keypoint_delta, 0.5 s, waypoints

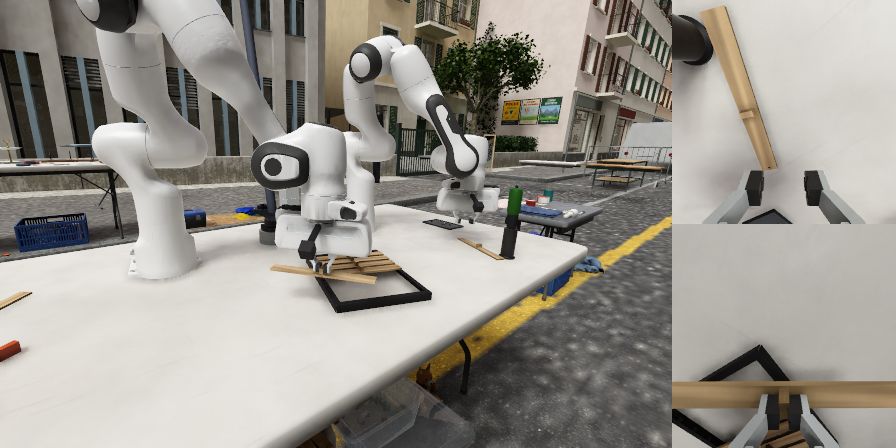R -24 256 636, -1 100 0, -97 -1 26, 7. L 454 261 1099, -1 100 0, -100 -1 2, 34. Camera 355, 0 25 97, 100 -2 0

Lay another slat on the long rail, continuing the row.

R573506589496500512506500493 L549534482501500487499500509
